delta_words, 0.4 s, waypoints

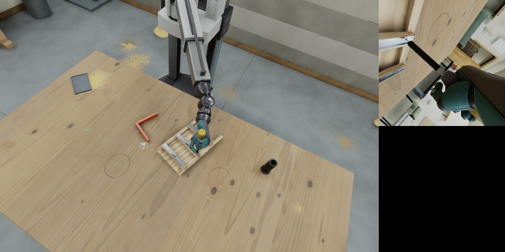R 63 795 388, -73 12 -68, 68 20 -70, 0, tips 36 64 102, 19 31 73, 5 29 74, -9 26 68, -20 27 68. Base. Camera 943, 6 84 54, 100 -7 0

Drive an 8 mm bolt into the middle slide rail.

R down 4 tipaway 0t498502499i501499492m500501499r500501490l503500484 B500500500
